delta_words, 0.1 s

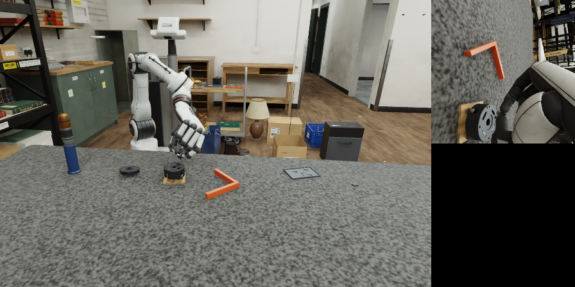R -128 402 895, -41 80 -45, 76 3 -65, 0, tips 24 50 155, 26 79 157, 10 64 89, -14 61 79, -31 59 72. Base. Camera 487, 0 36 93, 100 -1 0

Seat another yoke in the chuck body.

R right 0 tipaway 0 close 1t501507497i501494497m500499501r500500500l501500501 B500500500
